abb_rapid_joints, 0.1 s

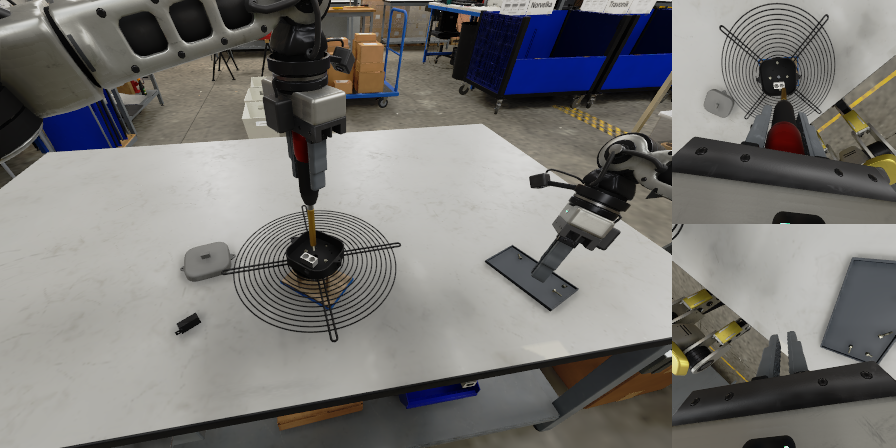R joints 75 57 -79 67 -72 96 -41, 457 -352 858, -26 37 -89, 73 -53 -43, 12. L joints 103 15 -85 74 -80 100 10, 493 40 1029, 1 -1 -100, -77 -64 0, 35. Torso joints 361. Base. Head 0 40. Camera 125 0 1243, 77 0 -64, 0 -100 0
T_ROB_R: MoveAbsJ [75.0,56.8,-79.2,67.4,-72.3,96.2,-41.4], vmax, fine, tool0;
T_ROB_R: g_MoveTo 11.5;
T_ROB_L: MoveAbsJ [102.6,14.6,-85.3,73.9,-80.5,100.1,10.3], vmax, fine, tool0;
T_ROB_L: g_MoveTo 34.6;
Set_torso [360.5];
Set_base [0.0,0.0,0.0];
Set_head [0.0,40.0];

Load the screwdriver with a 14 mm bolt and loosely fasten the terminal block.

T_ROB_R: MoveAbsJ [79.8,53.5,-85.2,64.1,-86.6,99.7,-30.8], vmax, fine, tool0;
T_ROB_L: MoveAbsJ [102.4,15.3,-85.5,74.0,-80.7,100.0,9.8], vmax, fine, tool0;
T_ROB_L: g_MoveTo 24.7;
Set_base [-0.1,0.2,0.0];
Set_head [-0.1,40.0];
